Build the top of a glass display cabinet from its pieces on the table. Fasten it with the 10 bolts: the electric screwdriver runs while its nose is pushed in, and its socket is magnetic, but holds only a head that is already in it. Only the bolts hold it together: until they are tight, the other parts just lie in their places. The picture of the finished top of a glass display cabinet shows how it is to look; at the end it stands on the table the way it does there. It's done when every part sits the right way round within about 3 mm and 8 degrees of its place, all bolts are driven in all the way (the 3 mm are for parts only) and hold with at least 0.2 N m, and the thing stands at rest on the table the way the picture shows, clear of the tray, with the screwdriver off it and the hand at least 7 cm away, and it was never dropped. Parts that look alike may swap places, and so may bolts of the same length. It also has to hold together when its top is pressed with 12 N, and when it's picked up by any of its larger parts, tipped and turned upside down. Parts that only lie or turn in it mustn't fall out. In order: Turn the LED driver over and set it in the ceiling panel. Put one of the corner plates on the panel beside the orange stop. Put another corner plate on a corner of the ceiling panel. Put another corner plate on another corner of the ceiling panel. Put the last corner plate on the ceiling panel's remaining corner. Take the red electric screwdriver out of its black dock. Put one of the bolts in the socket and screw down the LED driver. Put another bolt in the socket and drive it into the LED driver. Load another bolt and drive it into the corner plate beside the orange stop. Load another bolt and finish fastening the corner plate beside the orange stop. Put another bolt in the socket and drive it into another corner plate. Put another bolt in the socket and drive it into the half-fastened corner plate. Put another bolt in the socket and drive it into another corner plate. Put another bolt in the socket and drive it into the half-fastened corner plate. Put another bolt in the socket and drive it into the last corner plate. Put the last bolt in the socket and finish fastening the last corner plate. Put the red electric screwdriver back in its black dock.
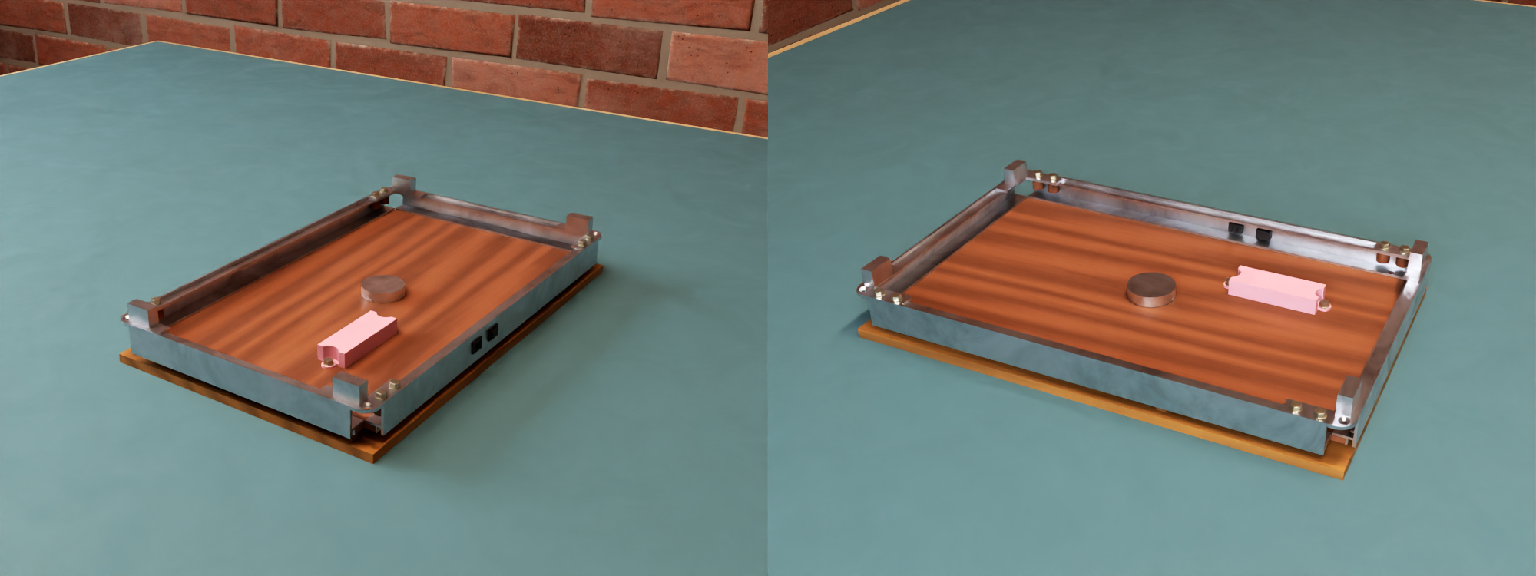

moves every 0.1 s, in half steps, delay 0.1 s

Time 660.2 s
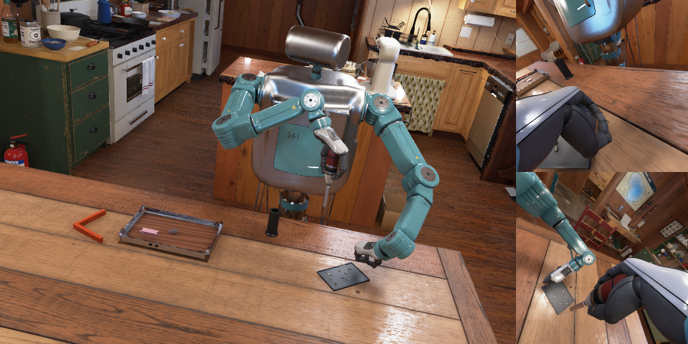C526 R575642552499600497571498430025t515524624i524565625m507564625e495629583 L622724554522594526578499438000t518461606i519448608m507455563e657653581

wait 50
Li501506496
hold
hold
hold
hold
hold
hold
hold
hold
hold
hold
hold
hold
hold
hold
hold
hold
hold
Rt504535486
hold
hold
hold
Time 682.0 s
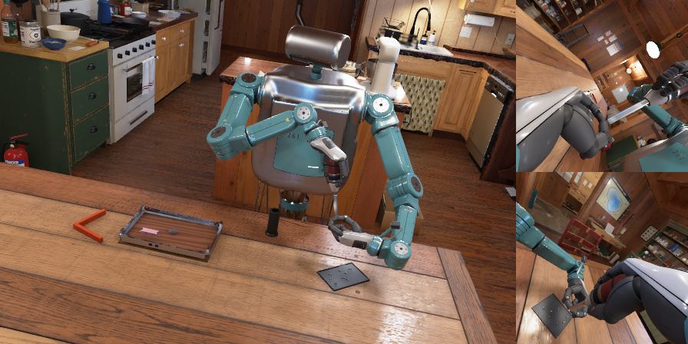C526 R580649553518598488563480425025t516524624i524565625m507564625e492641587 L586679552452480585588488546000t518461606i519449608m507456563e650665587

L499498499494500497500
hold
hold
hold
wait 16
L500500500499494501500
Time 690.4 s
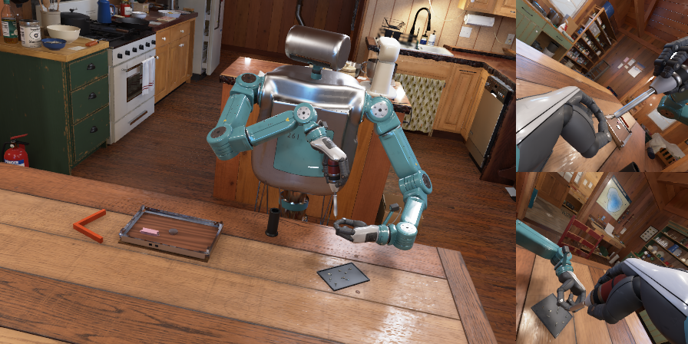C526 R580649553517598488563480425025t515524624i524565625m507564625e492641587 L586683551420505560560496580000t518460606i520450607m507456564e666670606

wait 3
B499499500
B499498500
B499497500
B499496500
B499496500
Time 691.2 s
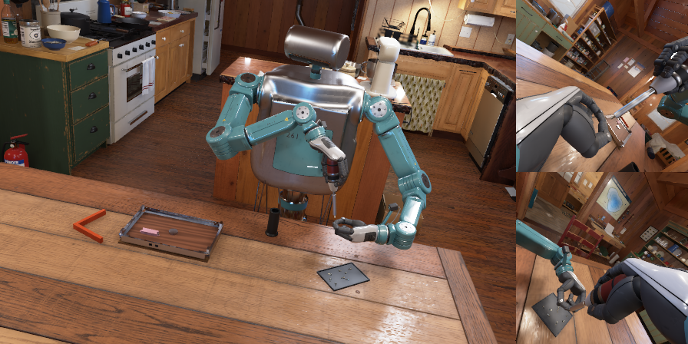C526 R579649554517598488563480425025t515524624i524565625m507564625e491641588 L585683552420505560560496580000t518460606i520450607m507456564e665670607

B499495500
B498495500
B498495500
B498494500
B497493500
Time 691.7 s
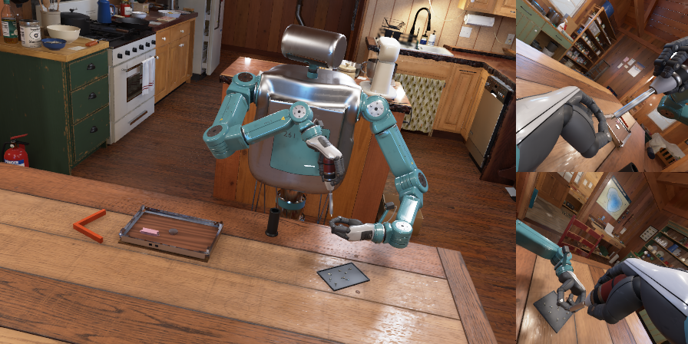C526 R577649555517598488563480425025t515524624i524565625m507564625e489641589 L583683553420505560560496580000t518460606i520450607m507456564e663670608

B497493500
B497492500
B497492500
B497492500
B497491500
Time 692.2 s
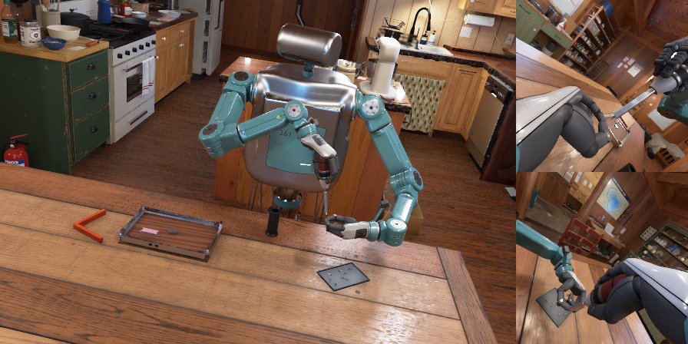C526 R573649557517598488563480425025t515524624i524565625m507564625e485641591 L579683555420505560560496580000t518460606i520450607m507456564e659670610

B497491500
B497491500
B496490500
B496490500
B496490500
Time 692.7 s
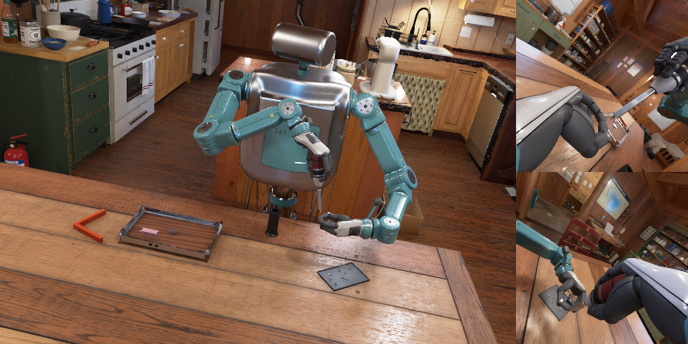C526 R567649560517598488563480425025t515524624i524565625m507564625e479641594 L573683558420505560560496580000t518460606i520450607m507456564e653670613

B497490500
B497490500
B496490499
B496490499
B496490500
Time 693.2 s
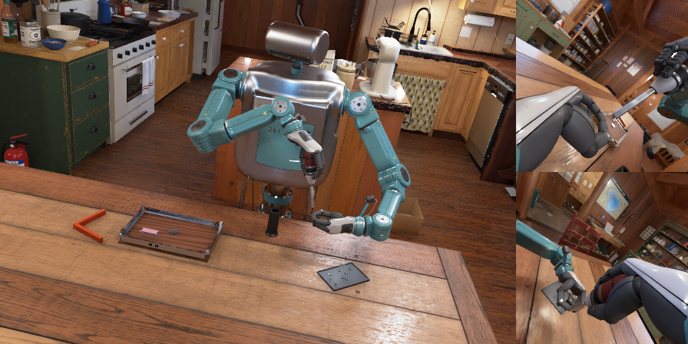C526 R562649563517598488563480425025t515524624i524565625m507564625e475641597 L569683561420505560560496580000t518460606i520450607m507456564e649670615

B497490500
B497490500
B497491500
B496491500
B496491500
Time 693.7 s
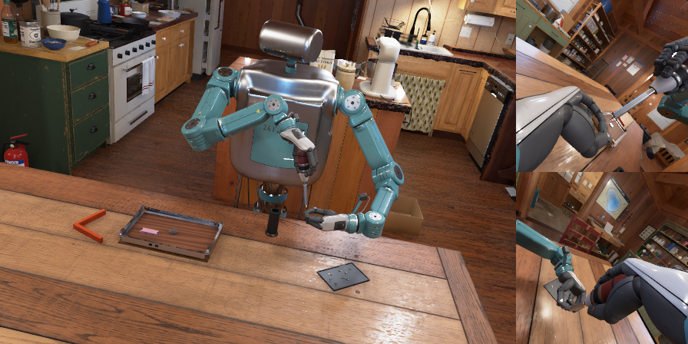C526 R557649566517598488563479425025t515524624i524565625m507564625e470641599 L564683563420505560560496580000t518460606i520450607m507456564e644670618

B497491500
B497492500
B497492500
B498493500
B498493500
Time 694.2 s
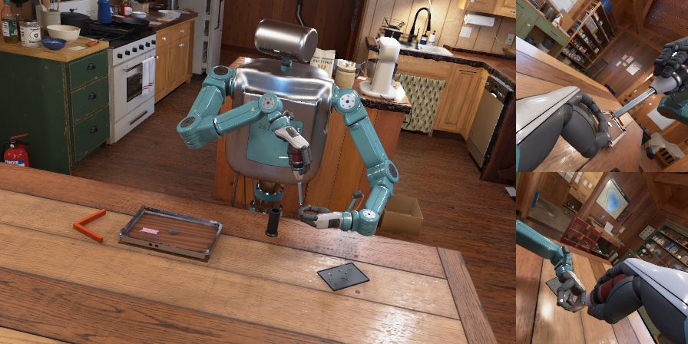C526 R553649568517598488563480425025t515524624i524565625m507564625e465641602 L559683566420505560560496580000t518460606i520450607m507456564e640670621

B498494500
B498494500
B498495500
B498495500
B498496500
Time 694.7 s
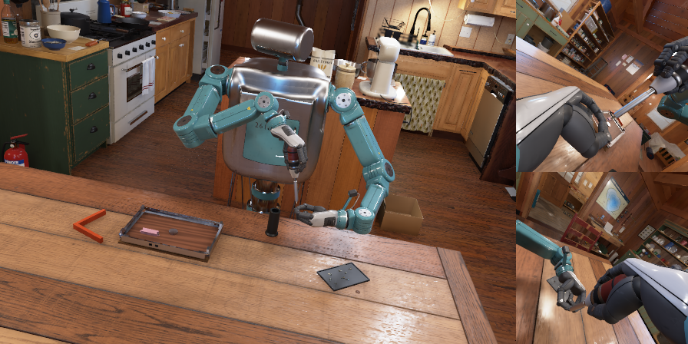C526 R550649570517598488563480425025t515524624i524565625m507564625e462641604 L556683568420505560560496580000t518460606i520450607m507456564e636670623

B499496500
B499497500
B499498500
B499498500
hold
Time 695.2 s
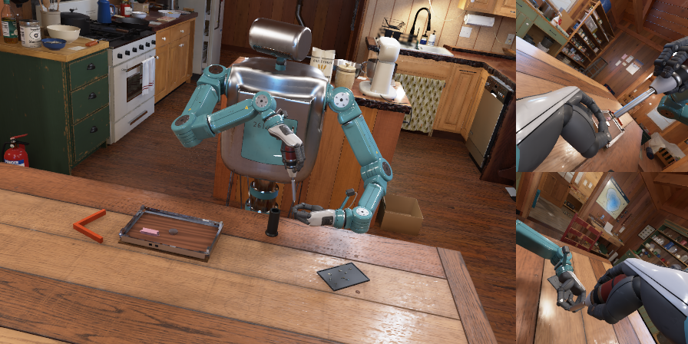C526 R548649571517598488563480425025t515524624i524565625m507564625e460641605 L555683568420505560560496580000t518460606i520450607m507456564e635670624

hold
hold
B500499500
hold
B499498500
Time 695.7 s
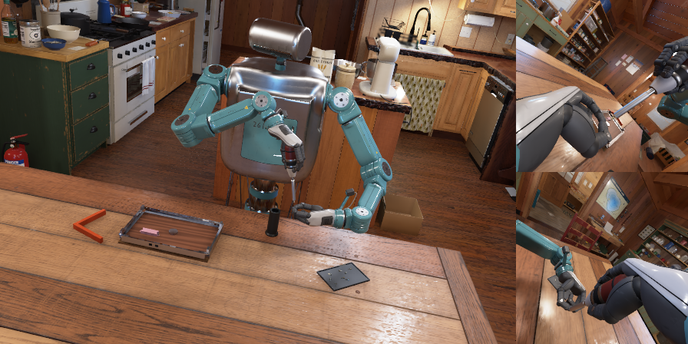C526 R548649571517598488563480425025t515524624i524565625m507564625e460641605 L554683569420505560560496580000t518460606i520450607m507456564e634670624

B498497500
B498496500
B499495500
B499495500
B498495500
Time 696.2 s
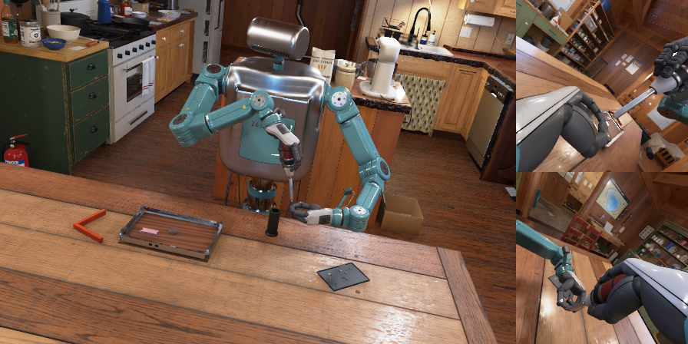C526 R546649572517598488563480425025t515524624i524565625m507564625e458641606 L552683570420505560560496580000t518460606i520450607m507456564e633670625

B498494500
B497493500
B497493500
B497493500
B498492500
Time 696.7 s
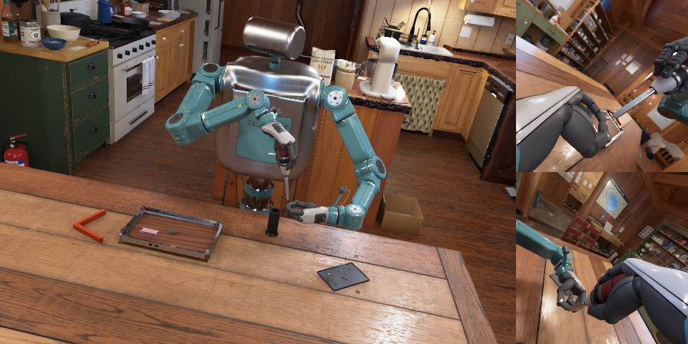C526 R543649574517598488563479425025t515524624i524565625m507564625e455641608 L549683572420505560560496580000t518460606i520450607m507456564e629670626

B497492500
B497491500
B497491500
B497491500
B496491500
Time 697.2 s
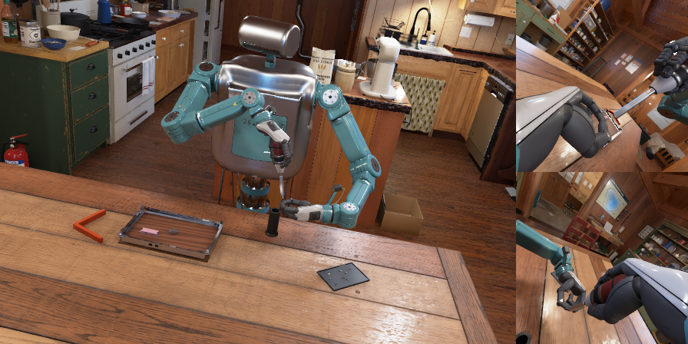C526 R538649576517598488563480425025t515524624i524565625m507564625e450641610 L544683574420505560560496580000t518460606i520450607m507456564e624670629

B496490500
B496490499
B497490499
B497490500
B496490500
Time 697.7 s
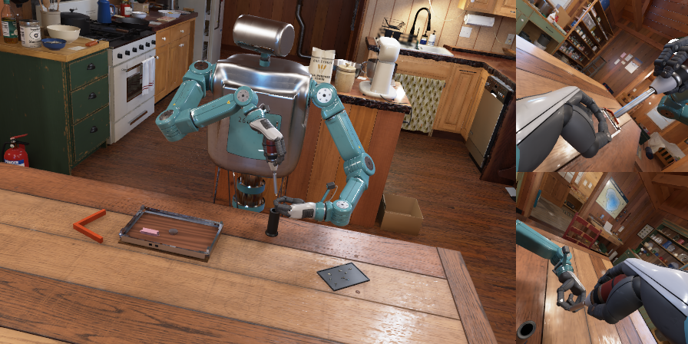C526 R533649579517598488563479425025t515524624i524565625m507564625e446641613 L539683577420505560560496580000t518460606i520450607m507456564e620670631

B496490500
B496490500
B497490500
B497490500
B497491500
